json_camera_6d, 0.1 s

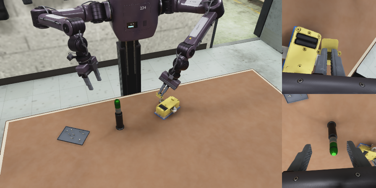R -227 -54 1117, 25 79 56, 37 -61 70, 68. L 116 -5 1306, -46 74 49, -78 -60 18, 7. Base. Camera 1736, -1 -76 -65
{"right": {"position": [-0.227, -0.054, 1.117], "rotation": [-0.895, -0.030, 0.444, 0.369, -0.608, 0.703], "gripper": 0.068}, "left": {"position": [0.116, -0.005, 1.306], "rotation": [-0.426, 0.299, -0.854, -0.781, -0.599, 0.180], "gripper": 0.007}, "base": [0.000, 0.000, 0.000]}

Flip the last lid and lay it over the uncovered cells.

{"right": {"position": [-0.227, -0.054, 1.116], "rotation": [-0.896, -0.030, 0.444, 0.369, -0.608, 0.703], "gripper": 0.068}, "left": {"position": [0.117, 0.002, 1.304], "rotation": [-0.682, 0.156, -0.715, -0.623, -0.635, 0.456], "gripper": 0.000}, "base": [0.000, 0.000, 0.000]}
